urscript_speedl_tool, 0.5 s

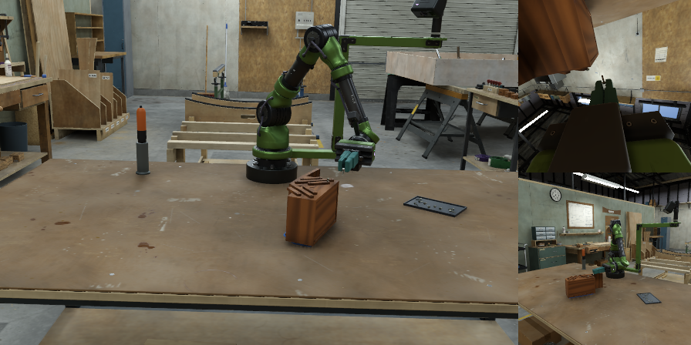R 219 315 1251, -41 13 -90, 91 0 -41, 6. Camera 473, 1 26 97, 100 -3 0

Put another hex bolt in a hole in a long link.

speedl(in_tool([0.009, -0.045, 0.001, 0.00, 0.00, 0.00]), a=5)
rq_move(255)
